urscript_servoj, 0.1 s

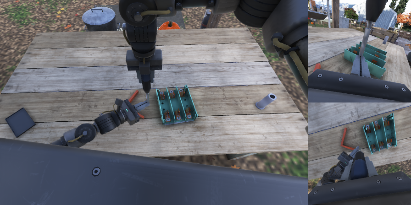R joints 105 -12 -99 86 -79 16 -1, 453 80 276, 0 0 -100, 15 -99 0, 33. L joints 2 37 -47 113 -1 -7 -154, 445 87 99, 66 -73 -18, -74 -67 0, 2. Torso joints 776. Base. Head 7 60. Camera 116 9 695, 49 6 -87, 12 -99 0
servoj([1.8406, -0.2059, -1.7306, 1.4965, -1.3784, 0.2825, -0.0173]) # right
rq_move(179) # right
servoj([0.0352, 0.6388, -0.8157, 1.9703, -0.0094, -0.1204, -2.6867]) # left
rq_move(250) # left
set_torso([0.776])
set_base([0.000, 0.000, 0.0000])
set_head([0.1222, 1.0487])

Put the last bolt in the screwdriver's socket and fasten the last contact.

servoj([1.8432, -0.2059, -1.7291, 1.4990, -1.3790, 0.2816, -0.0146]) # right
rq_move(255) # right
servoj([0.0349, 0.6390, -0.8157, 1.9701, -0.0093, -0.1195, -2.6872]) # left
rq_move(255) # left
set_base([0.000, 0.000, -0.0003])
